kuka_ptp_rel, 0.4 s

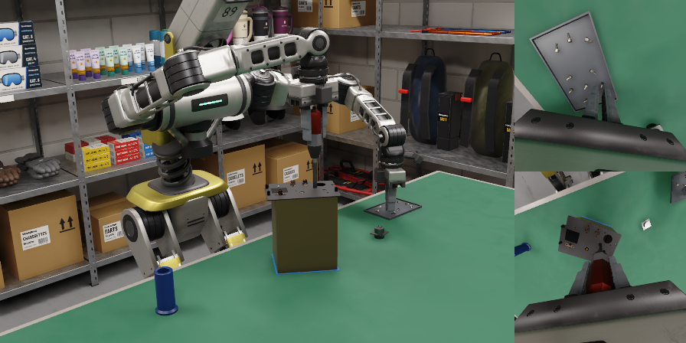R joints 114 2 -90 70 -68 98 -105, 439 50 1077, 1 0 -100, 9 100 0, 33. L joints 67 77 -86 100 -99 73 79, 389 413 788, 0 0 -100, 82 -58 0, 8. Torso joints 365. Base. Camera 1397 -947 1420, -73 62 -30, 66 75 -4

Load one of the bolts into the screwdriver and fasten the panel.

R: PTP_REL {A1 0.17, A2 -0.05, A3 0.11, A4 -0.26, A5 0.09, A6 0.23, A7 -0.14}
R: GRIP(22.8)
L: PTP_REL {A1 -0.40, A2 -0.35, A3 -0.15, A4 -0.31, A5 -0.24, A6 -0.51, A7 0.11}
L: GRIP(9.0)
